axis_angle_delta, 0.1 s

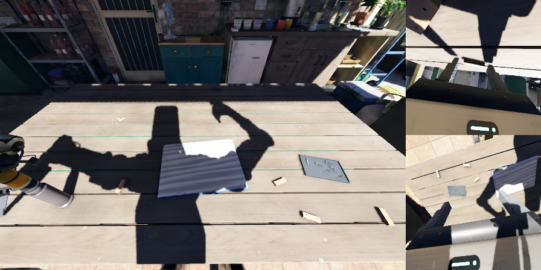R 281 -290 436, 0 0 -100, 0 100 0, 110. L 228 656 18, -66 27 -70, -38 -92 0, 64. Base. Head 1 47. Camera 120 1 478, 68 1 -73, 2 -100 0

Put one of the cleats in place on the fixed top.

right position: 0.0 0.0 0.0
left position: -0.1 0.0 -0.4; gripper: 5.2
head: 0.0 -0.1
